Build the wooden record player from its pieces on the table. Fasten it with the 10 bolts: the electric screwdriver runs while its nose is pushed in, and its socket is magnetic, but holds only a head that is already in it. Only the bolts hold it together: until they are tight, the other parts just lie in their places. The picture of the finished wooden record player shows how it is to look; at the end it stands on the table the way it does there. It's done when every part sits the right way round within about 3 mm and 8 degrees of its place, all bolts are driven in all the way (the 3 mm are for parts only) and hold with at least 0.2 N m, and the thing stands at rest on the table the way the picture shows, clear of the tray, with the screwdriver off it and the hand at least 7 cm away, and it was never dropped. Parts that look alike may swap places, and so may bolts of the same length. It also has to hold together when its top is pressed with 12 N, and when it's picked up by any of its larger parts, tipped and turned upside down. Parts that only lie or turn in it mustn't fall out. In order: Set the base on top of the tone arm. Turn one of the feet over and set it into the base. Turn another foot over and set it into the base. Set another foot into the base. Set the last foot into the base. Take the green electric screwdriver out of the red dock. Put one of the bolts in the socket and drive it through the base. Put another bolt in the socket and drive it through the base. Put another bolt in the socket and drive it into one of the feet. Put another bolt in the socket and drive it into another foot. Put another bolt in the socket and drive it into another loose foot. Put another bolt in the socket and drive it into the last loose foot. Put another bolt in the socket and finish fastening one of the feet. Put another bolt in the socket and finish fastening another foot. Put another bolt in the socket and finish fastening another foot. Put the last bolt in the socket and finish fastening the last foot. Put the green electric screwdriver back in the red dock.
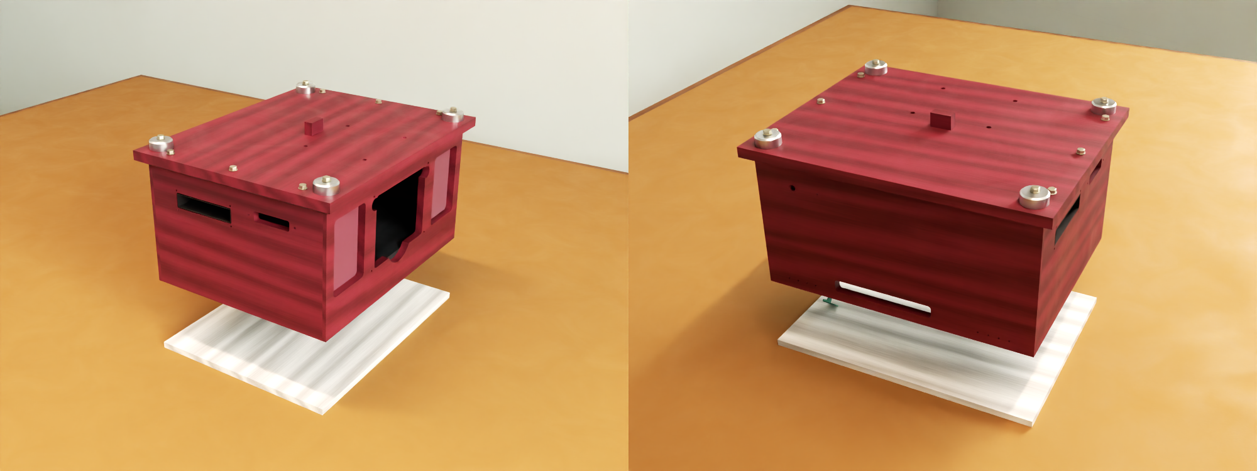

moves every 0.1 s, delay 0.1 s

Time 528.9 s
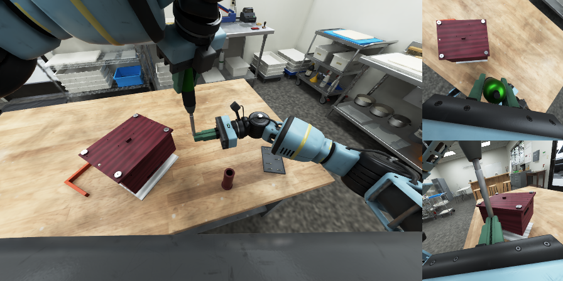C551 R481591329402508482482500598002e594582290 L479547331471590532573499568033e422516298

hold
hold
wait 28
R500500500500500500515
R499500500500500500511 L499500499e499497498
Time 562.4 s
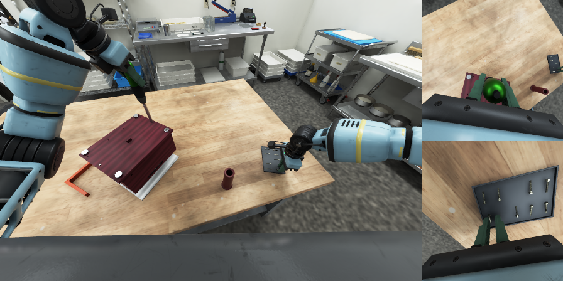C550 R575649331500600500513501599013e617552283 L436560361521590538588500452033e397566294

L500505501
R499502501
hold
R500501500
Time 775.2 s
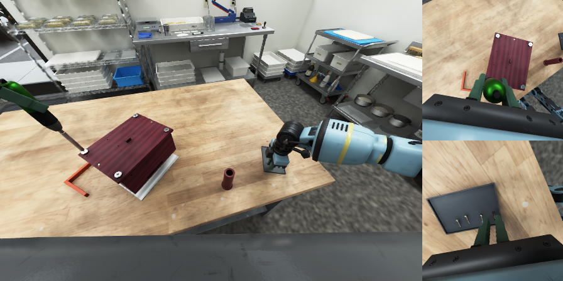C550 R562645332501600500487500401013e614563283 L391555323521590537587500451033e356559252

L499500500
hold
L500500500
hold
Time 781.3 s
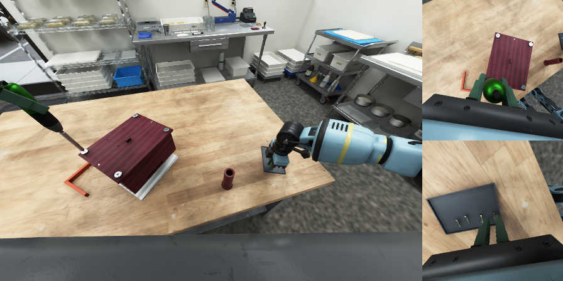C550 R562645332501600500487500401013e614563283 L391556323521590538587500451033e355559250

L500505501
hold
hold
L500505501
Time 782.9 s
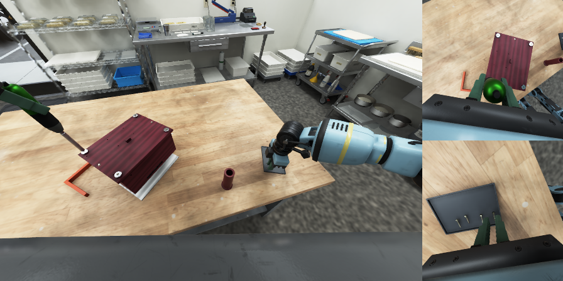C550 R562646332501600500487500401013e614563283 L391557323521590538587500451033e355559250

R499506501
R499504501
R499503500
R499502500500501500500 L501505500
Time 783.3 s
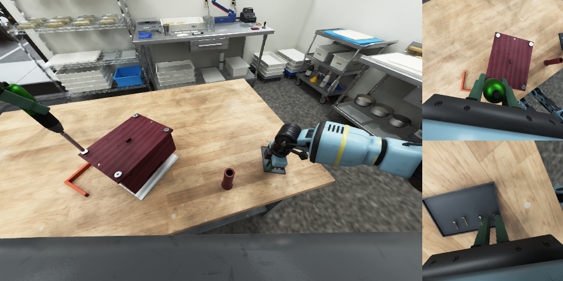C550 R562648332501600500487500401013e613564283 L391557323521590538587500451033e355559250

hold
R500501500 L500504501
R500501500 L500504501
R500501501
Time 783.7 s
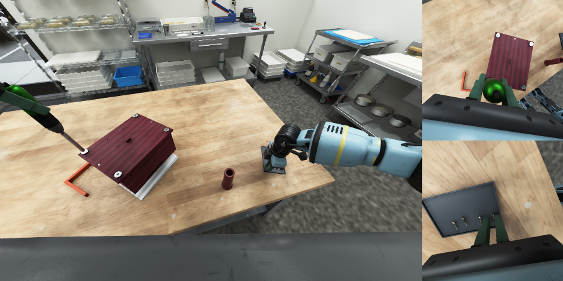C550 R562649333501600500486500401013e613565283 L391557323521590538587500452033e355559250

R500501501
hold
R500501502
L500505501
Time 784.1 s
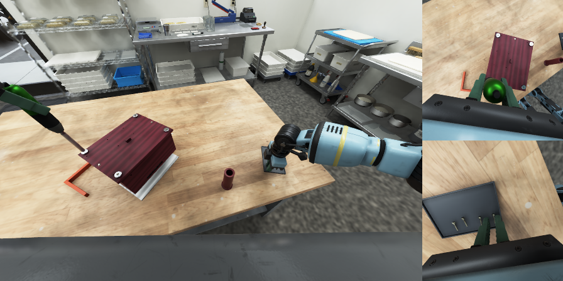C550 R562649333501600500486500401013e613565283 L391557323521590538587500452033e355559250

R499501501
R499501501
R500502501
hold
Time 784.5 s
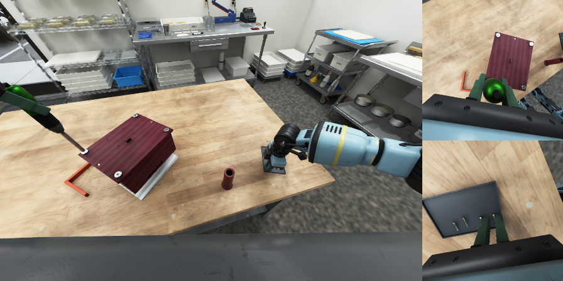C550 R562649333501600500486500401013e612565284 L391557323521590538587500451033e355559250

hold
L501505501
hold
hold
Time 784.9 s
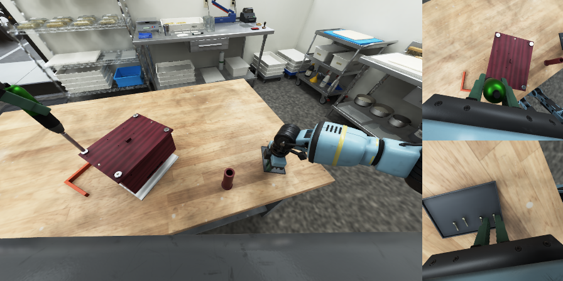C550 R562649333501600500486500401013e612565284 L391558323521590538587500452033e355559250

L500504501
Re500541482
L500505501
R503502499
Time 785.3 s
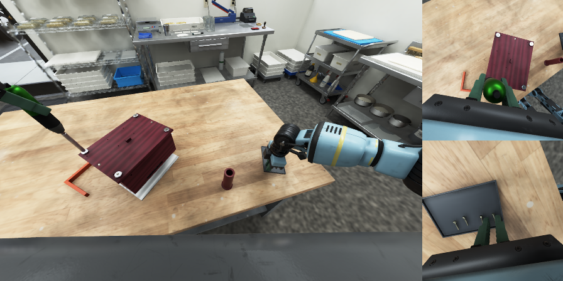C550 R561649334500600500487500401013e612569282 L391558323521590538587500451033e355559250

R502501500500500500494
hold
hold
hold
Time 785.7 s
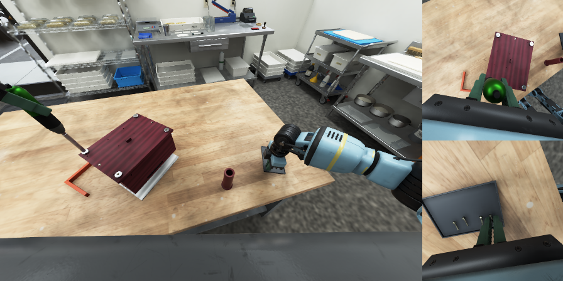C550 R562650333500600500487500401004e613576279 L391558323521590538587500451033e355559249

hold
R501500500
hold
R502500500
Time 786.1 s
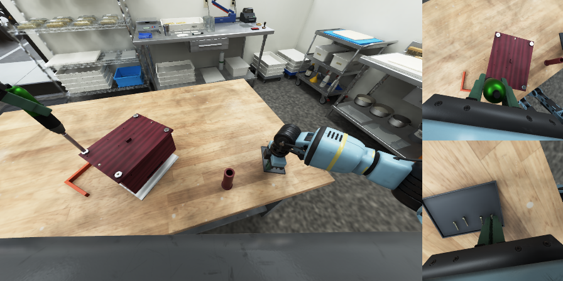C550 R562650333500600500487500401004e613575279 L391558323521590538587500451033e355559249

R502500500
R502500500 L500505501
R502501501
hold
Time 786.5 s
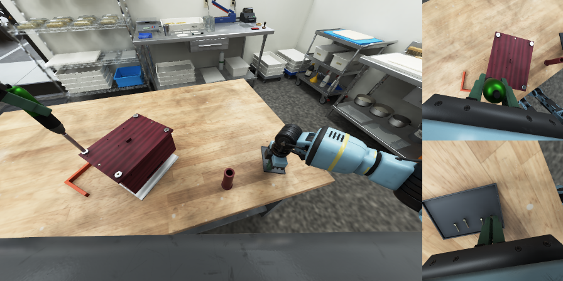C550 R563650333500600500487500401004e613575279 L391558323521590538587500451033e355559249

hold
R500502500
R500502500500500500495
hold
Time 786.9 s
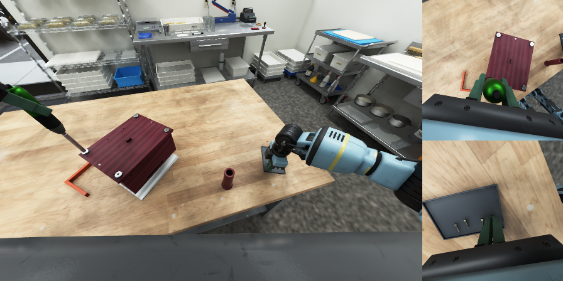C550 R563650333500600500487500401004e613575279 L391558323521590538588500452033e355559249

hold
hold
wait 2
L501505501
hold
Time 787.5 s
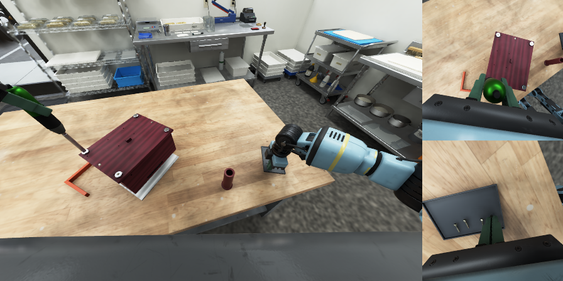C550 R563650333500600500487500401002e613575279 L391558323521590538587500452033e355559249

hold
hold
hold
hold
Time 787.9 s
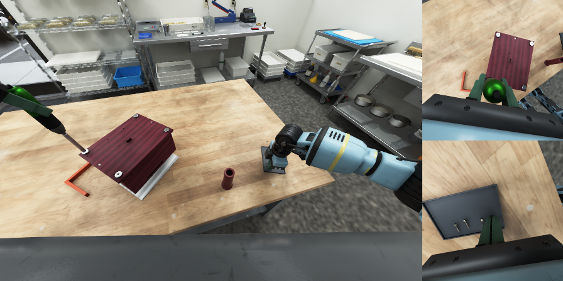C550 R563650333500600500487500401002e613575279 L391558323521590538587500452033e355559249

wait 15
R499499500 L500502501
R498493500 L501497501
R495482501500499500500 L501493501e500495503
R493470500499498500500 L501490501
R491467499499491500500 L503483500e501490505
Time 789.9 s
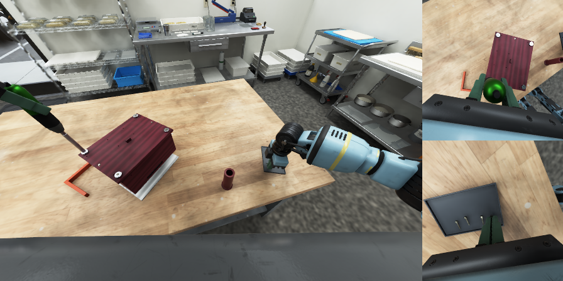C551 R562646333500600500488500401002e614574278 L391557323521591537587500451033e355558250

R491472499500480500500 L508482500e501487506
R489478500500472500500 L515486501e502487508
R487482500499469500500 L522493504e503489510
R485482500500469502500 L527495505e503488510
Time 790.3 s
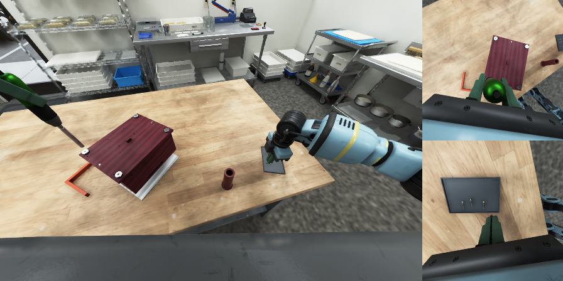C550 R558634333500600500514500401002e614569281 L395551324521590538587500451033e356554254

R483483499501470505500 L528496504e504488510
R482482499502471508500 L529495502
R479483499501472511500 L529495501e508495516
R479487498501472513500 L529497502e508494516
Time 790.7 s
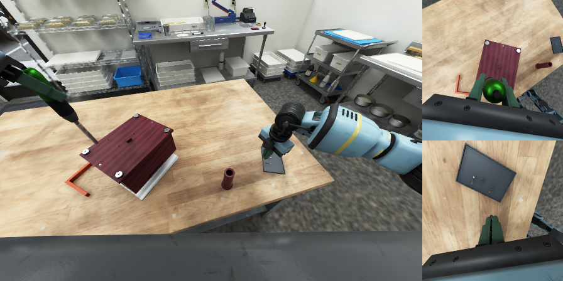C550 R551626334494600501556504417002e613566283 L407550326521590538587500451033e358550259

R478485500502472514500 L530495502e508490516
R478485501503472514500 L531495502
R476486500505472514500 L529496503e512494519
R475484501508473514500 L528494504e511488515
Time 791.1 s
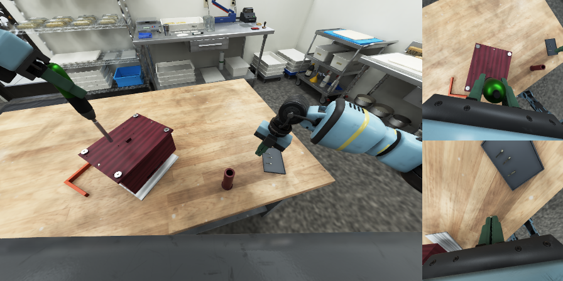C551 R541619333475597496583520448002e612566283 L420547326521590537587500451033e362546266

R476487499508474514500 L528496503
R476487498508474514500 L529496503
R476488498510474514500 L529497504e515492518
R476487500512475515500 L528495504e513485513
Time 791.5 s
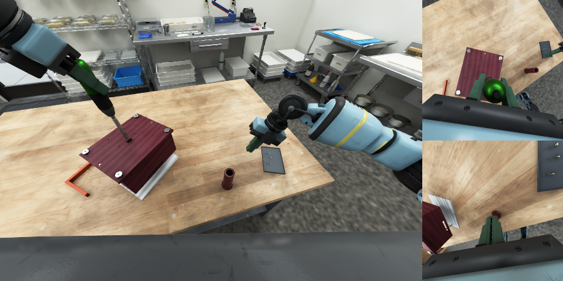C550 R530613333457590493590542487002e611568285 L432546328521590538587500451033e368543275

R476488499513476516500 L528495502
R475488499514477516500 L529496502
R475491497514477515500 L529499503e518494517
R476488499515478515500 L529496503
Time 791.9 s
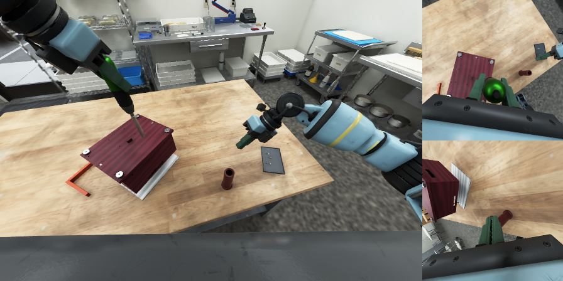C550 R519609333440580491575560528002e608572285 L444546330521590538587500451033e375539282

R476488499517479516500 L528496502
R476488499519481517500 L528495502
R476491498519482516500 L528496503
R477490498519482516500 L528496504
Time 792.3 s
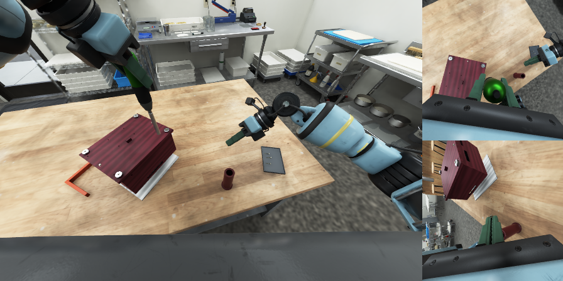C551 R509603332426566488546562564002e604577285 L457544331521590538587500451033e384535288

R477490499520483517500 L529497504
R478491499521484517500 L523498502
R478492498523486517500 L511498500
R478492497523488517500 L508498500
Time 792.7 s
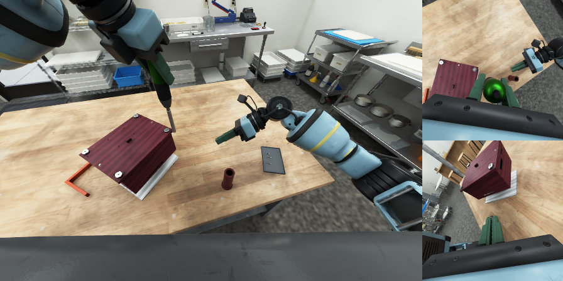C551 R499598331415551485512546588002e599584285 L469543332521590538587500451033e393533294

R479492496523488517500 L518498501
R478492496520490519500 L526499502e520493508
R474491497515493523500 L527501502
R474492497509496522500 L522502502
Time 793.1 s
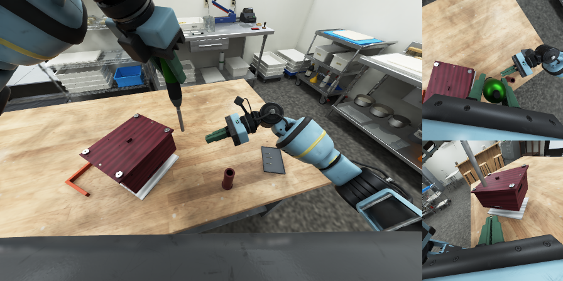C551 R489595330407532483487514598002e592593283 L476543333521590538587500451033e399532297

R480495497505498517500 L516503501
R489497498503500510500 L511502500
R496499499501500504500 L507501500
R499500499 L504500500
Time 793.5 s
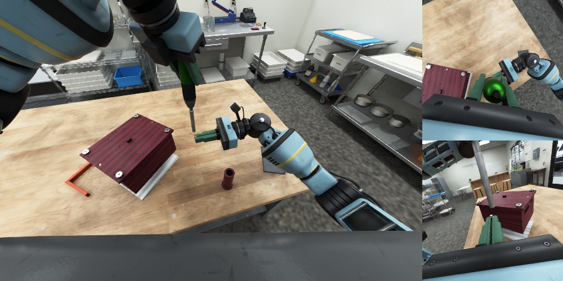C551 R481593329402509482482501598002e583602280 L484544334521590538587500451033e406531299

hold
hold
hold
L500499500
hold
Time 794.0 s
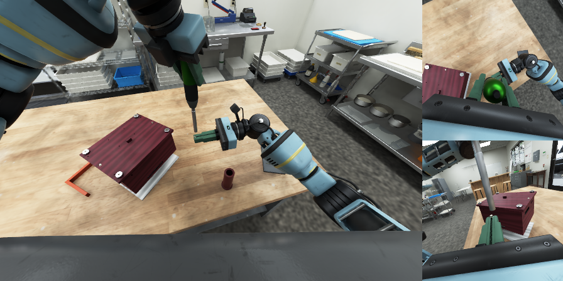C551 R481593329402508482482501598002e582602280 L484544334521590538587500451033e406531299

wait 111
L499500499
L499502498
L498503497
L497504496
L497505495
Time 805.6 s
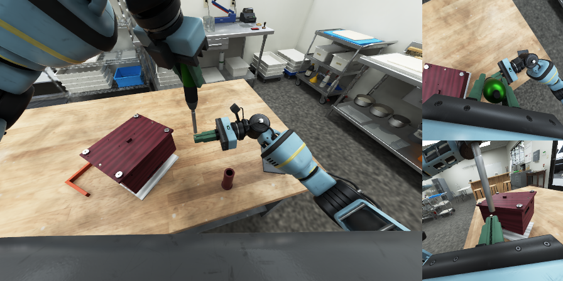C551 R481593329402508482482501598002e582602280 L484545333521590538587500451033e405532299

L498506496
R500499500 L499505498
L499503500
L499501501
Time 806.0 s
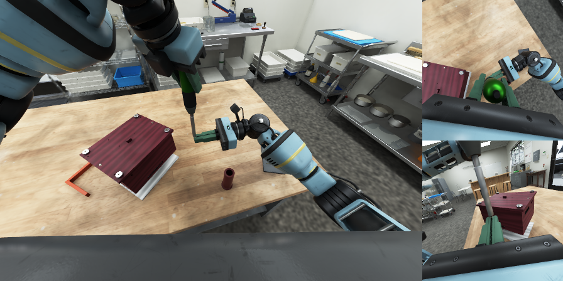C551 R481593329402508482482501598002e583602280 L483548332521590538587500451033e404534299

L498500500
L498500499501500500500
L499500498
L501500498500498501500
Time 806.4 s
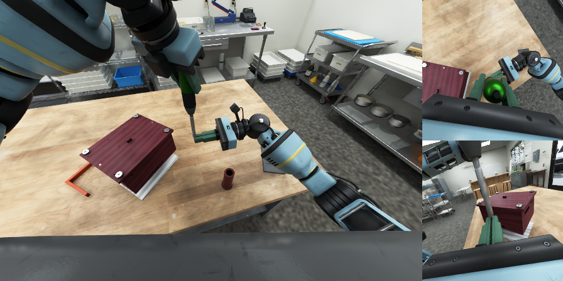C551 R481593329402509482482501598002e582602280 L483548332522590538587499451033e403534299

L502500499500494501500
L501500500500490501500
L500500501500485500500
L498500502500482500500
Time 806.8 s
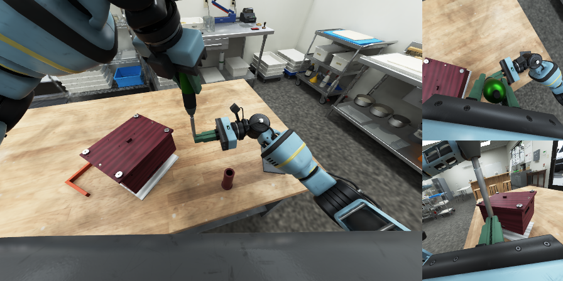C551 R481593329402509481481501598002e582602280 L483548332518590540591500459033e405533299

L497500502500481500500
L497500502500480500500
L497499500500480500500
L497500499501481500500
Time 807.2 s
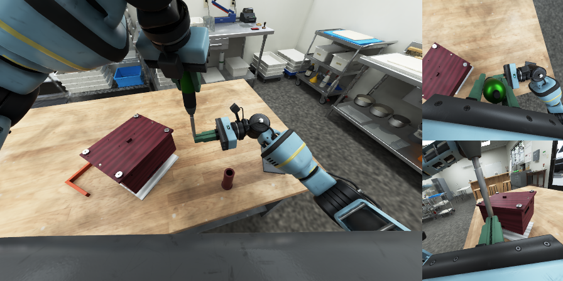C551 R481593329402509482482501598002e583602280 L482548332506590543599500486033e409530300

L498500498501481500500
L498500499500481500500
L499500500500481501500
L499500500500481500500
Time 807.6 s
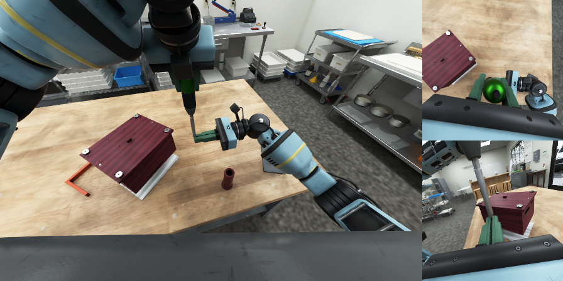C551 R481593329402509482482501598002e583602280 L481548332494590543599500515033e413528301

L498499499500481500500
L498499499500481500500
L498499499500481500500
L498500499500481500500
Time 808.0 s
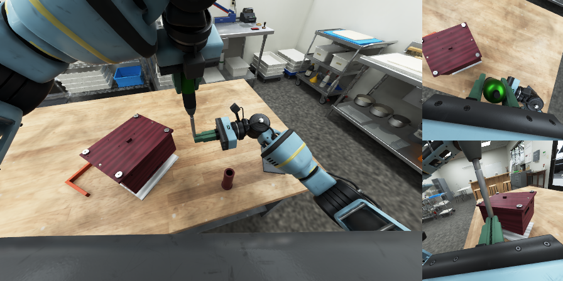C551 R481592329402508482482501598002e582602280 L480549332481590539590500543033e418525301

L498501499500481500500
L499501498500483500500
hold
L500500499500497500500
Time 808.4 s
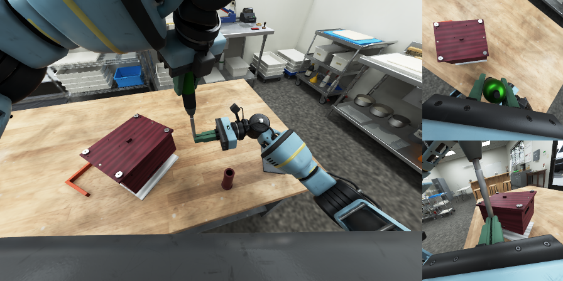C551 R481593329402509482482501598002e583602280 L479549331471590533575500566033e422518299

hold
L500500500500500500500
L500500500e499496498
R500499500500500501500
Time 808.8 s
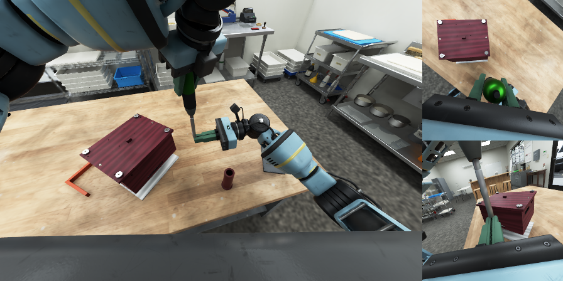C551 R481593329402509482482501598002e583602280 L479549331470590532573500568033e422518299

hold
hold
hold
hold
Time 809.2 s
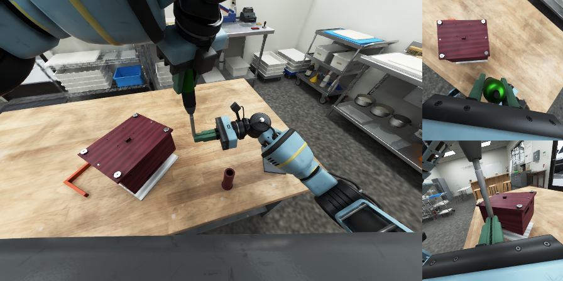C551 R481591328402508482482500598002e583602280 L479547331470590532573500568033e422515298

hold
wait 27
R500500500500500500514
R500501500500500501511 L499501501e499496498
Re500498499 L499502501
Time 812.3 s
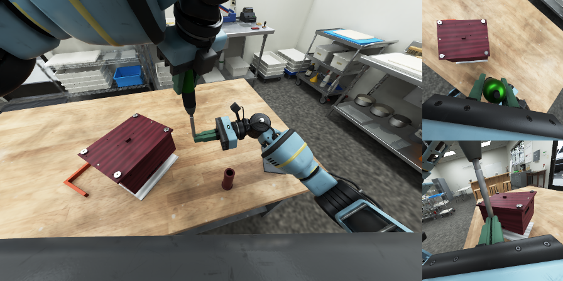C551 R481591328402508482481500598004e583602280 L479547331470590532573500568033e422515298

L500500501501500501500
R503500501500501498500 L501496499e500489496
R508506501498501493500e509494503 L500497499
R516503504496501487500 L498492499e497488494
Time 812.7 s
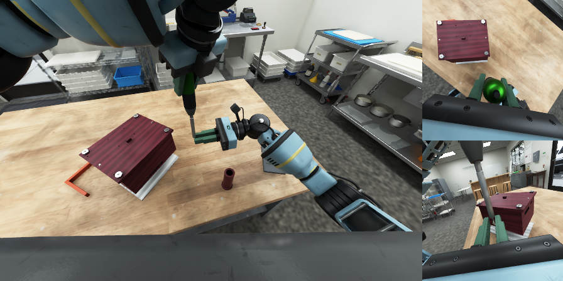C551 R481593329402509482482501598013e583602280 L479550332470590532573500568033e422514298

R524510504493502479500 L495497498e494489494
R527505507489505477500 L494493500501503500500e491486492
R525509507482509479500 L492499504500508500500e488490492
R523508508478511482500 L489499510500515500500e481488489
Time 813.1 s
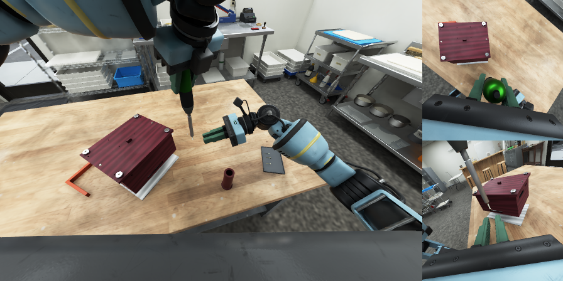C550 R490596331407532484488515598013e592592284 L477548331470590533574500567033e419509295

R522506508478512483500 L484498515500523500500e472490488
R522506507478513483500 L481499519500529500500
R521509506478515483500 L480503520499532500500
R522509507479516483500 L481502520500532500500e464516493
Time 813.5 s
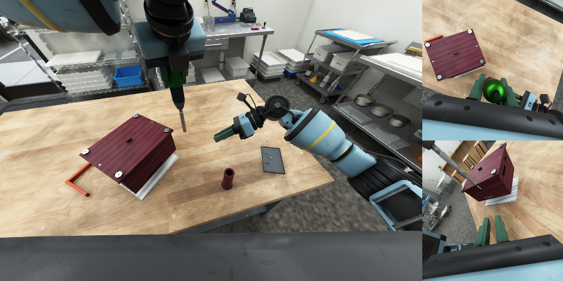C550 R500599334415551486513547587013e598583287 L471548338482590541592500540033e408507291

R524507507481517484500 L481500518500532500500
R525508506481518484500 L480499516500532500500
R525508506481519483500 L479498516500532500500
R525510506482520484500 L478501516500531500500
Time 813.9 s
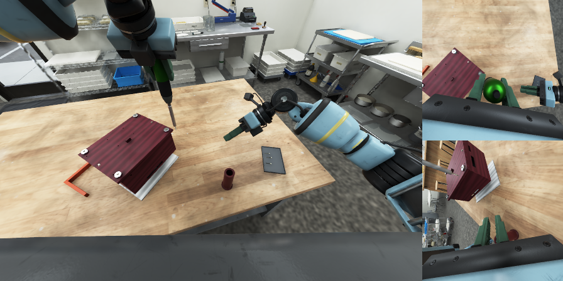C551 R510602337426567488547562563013e603575287 L463547345503590544600500492033e393514288

R526510507484521485500 L479503516500530500500
R527510508486522484500 L482505513500522500500
R527509509486523484500 L486507509501510500500
R527509508487524485500 L492506505
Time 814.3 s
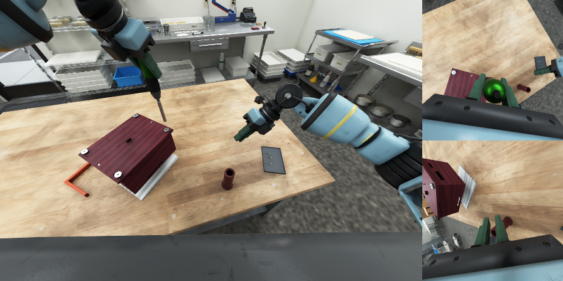C551 R521606340441580491576559527013e605569288 L454549352521590538588500453033e384522285

R527511508488524485500
R526513508489525485500
R525513508491526486500
R524514507492526486500 L499499500
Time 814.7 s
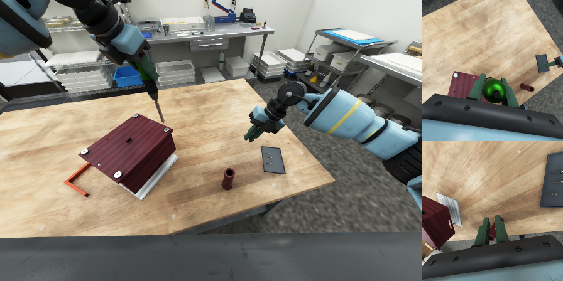C551 R533611344457590494590541486013e606565289 L452551353522590539587500451033e383524285

R524513506492526485500
R524514506494527486500
R523514507497527487500
R523515507498528487500
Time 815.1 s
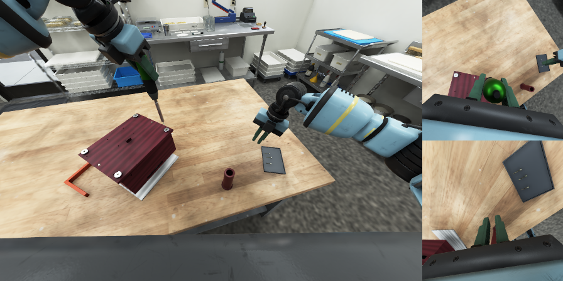C551 R543617347476597497583519447013e606563289 L451551353522590539587500451033e383524285

R522514507498528487500
R521515506498528488500
R519515506499529489500e495499503
R517517505499529493500
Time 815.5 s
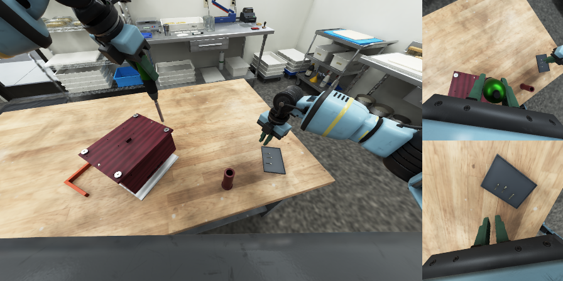C551 R553623350494600500556504417013e605563290 L451551353522590539587500451033e383524285

R515517505500530497500
R514520503500531499500
R513520504500531500500
R512524504500526500500
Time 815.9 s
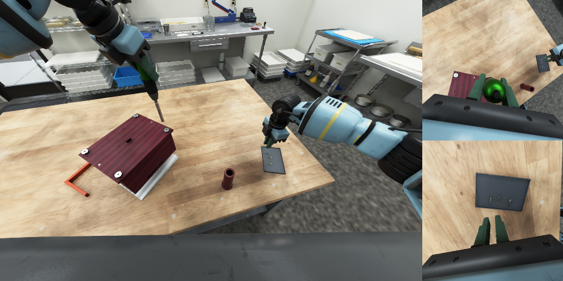C551 R560631352501600500514500401013e604566290 L451551353522590539587500451033e383524285

R511530504500518500500
R509530503500510500500
R506522503500506500500
R502512502501503500500
